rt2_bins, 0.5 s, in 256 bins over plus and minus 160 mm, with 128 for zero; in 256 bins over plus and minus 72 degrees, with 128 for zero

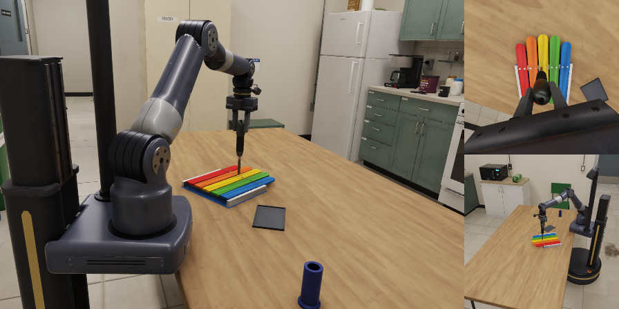R 329 512 220, 0 -1 -100, 87 -50 0, 34. Base. Camera 234 -770 522, 5 95 -30, 100 -4 4

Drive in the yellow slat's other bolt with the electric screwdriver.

0 128 128 124 128 128 128 255 128 128 128
